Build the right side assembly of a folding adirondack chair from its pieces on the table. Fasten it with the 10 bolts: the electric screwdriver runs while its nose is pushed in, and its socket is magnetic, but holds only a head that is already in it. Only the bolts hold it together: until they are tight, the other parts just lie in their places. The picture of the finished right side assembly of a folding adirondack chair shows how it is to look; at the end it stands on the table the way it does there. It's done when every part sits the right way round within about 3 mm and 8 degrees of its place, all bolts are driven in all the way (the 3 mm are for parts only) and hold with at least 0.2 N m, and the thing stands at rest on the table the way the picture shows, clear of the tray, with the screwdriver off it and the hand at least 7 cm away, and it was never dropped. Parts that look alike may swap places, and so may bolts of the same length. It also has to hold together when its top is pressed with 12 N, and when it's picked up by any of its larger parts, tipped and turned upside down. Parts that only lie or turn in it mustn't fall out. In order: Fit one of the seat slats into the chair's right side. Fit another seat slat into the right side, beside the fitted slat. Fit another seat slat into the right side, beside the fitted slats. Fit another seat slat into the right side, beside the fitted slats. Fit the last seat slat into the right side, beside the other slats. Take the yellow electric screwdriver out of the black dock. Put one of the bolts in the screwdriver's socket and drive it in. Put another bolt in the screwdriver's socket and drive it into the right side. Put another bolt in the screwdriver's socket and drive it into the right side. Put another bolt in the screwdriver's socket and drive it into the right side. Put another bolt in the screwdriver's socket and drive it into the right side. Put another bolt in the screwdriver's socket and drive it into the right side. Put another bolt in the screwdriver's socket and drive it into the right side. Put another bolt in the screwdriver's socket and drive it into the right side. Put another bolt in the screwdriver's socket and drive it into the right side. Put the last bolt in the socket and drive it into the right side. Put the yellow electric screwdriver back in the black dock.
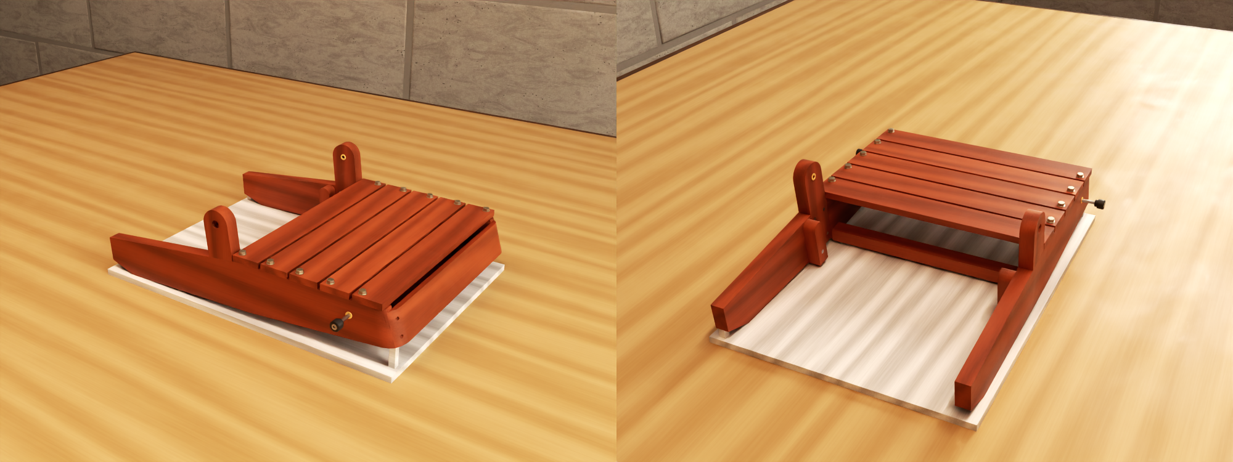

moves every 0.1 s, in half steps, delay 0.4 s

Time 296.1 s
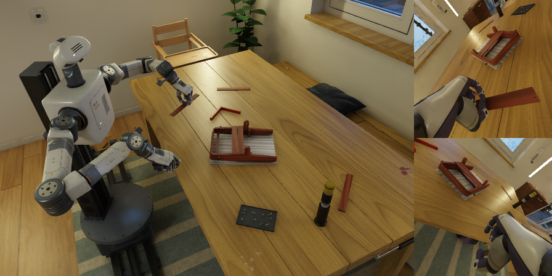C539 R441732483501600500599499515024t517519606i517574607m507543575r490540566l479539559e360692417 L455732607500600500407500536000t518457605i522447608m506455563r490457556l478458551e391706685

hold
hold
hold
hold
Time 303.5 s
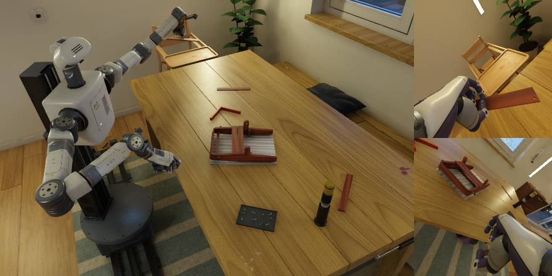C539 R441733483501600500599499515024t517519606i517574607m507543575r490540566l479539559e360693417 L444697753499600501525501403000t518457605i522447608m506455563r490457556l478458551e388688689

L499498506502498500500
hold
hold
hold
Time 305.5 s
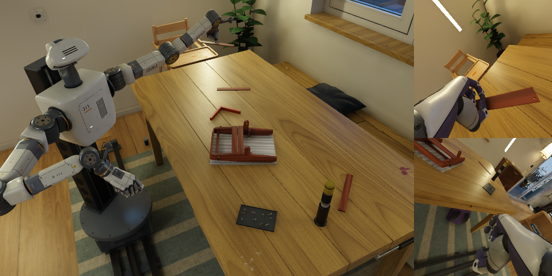C539 R404733453501600500598499478024t517519606i517574607m507543575r490540566l479539559e305693422 L504696716500600500505500400000t518457605i522447608m506455563r490457556l478458551e435679658

hold
hold
hold
hold
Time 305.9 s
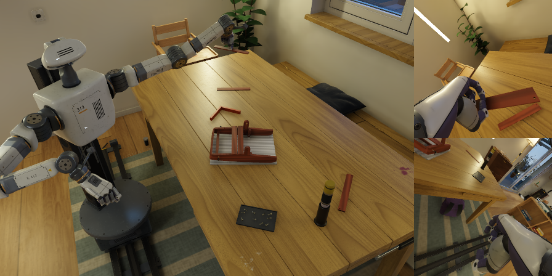C539 R386733446501600500594499465024t517519606i517574607m507543575r490540566l479539559e284693429 L522695692500600500490500400000t518457605i522447608m506455563r490457556l478458551e446679644

hold
hold
hold
hold
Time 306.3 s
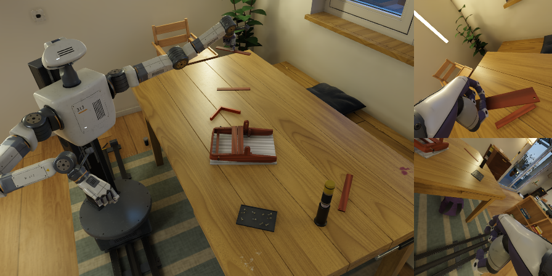C539 R385733446501600499593499464024t517519606i517574607m507543575r490540566l479539559e283693429 L523696691500600500490500401000t518457605i522447608m506455563r490457556l478458551e447679643

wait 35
L500506500t500498499i499506496m500500501r500500501l500500501
L500516500t499510502i498495499m500501506r500500503l501502503
L500536500t498520502i497483499m500499508r500502508l501503505
L500556498t499521503i498481500m500501509r500502504l500501504
L502580498t499518502i498481499m500500506r500501503l500501503
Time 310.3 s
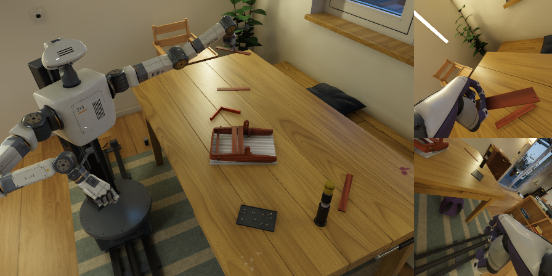C539 R385733446501600499593499464024t517519606i517574607m507543575r490540566l479539559e283693429 L523696691500600500489500401000t518457605i522447608m506455563r490457556l478458551e447679643

L503596495i497487499r500500502
L503606495t500503499i497491498l500500502
L502604498t500500499i497496498r500500502l500500502
L500594500i498499499r500500502
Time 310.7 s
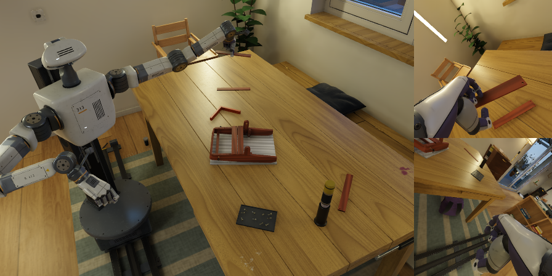C539 R385733446501600499593499464024t517519606i517574607m507543575r490540566l479539559e283693429 L524704690500600500489500401018t517476607i518430608m506456572r490459562l478460556e446685646

L500582500i499501500l501500502
L502560500i499503501r500501501
L500542498i499504501
L500522498i499504500
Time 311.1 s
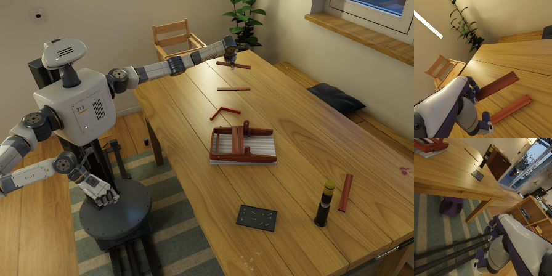C539 R385733446501600499593499464024t517519606i517574607m507543575r490540566l479539559e283693429 L524725690500600500489500401028t517481606i516419606m506456574r490459565l478461558e441695651

Li499504500
Li499503500
Li499503500
hold
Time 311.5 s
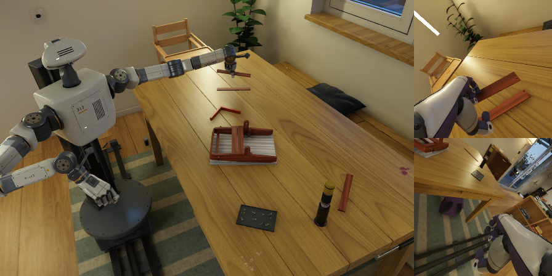C539 R385733446501600499593499464024t517519606i517574607m507543575r490540566l479539559e283693429 L524736689500600500490500401027t517481606i516422607m506456574r490460566l479461560e439700653

hold
hold
hold
Li499500500
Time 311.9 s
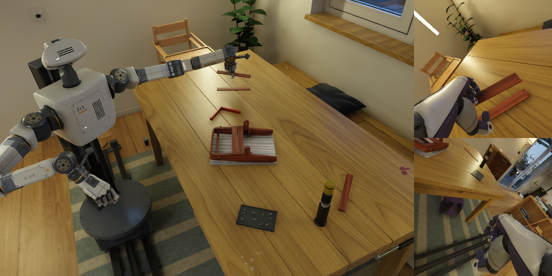C539 R385733446501600499593499464024t517519606i517574607m507543575r490540566l479539559e283693429 L524736689500600500490500401025t517481606i516426607m506456574r490460566l479461560e439700653

hold
hold
Li499499500
hold
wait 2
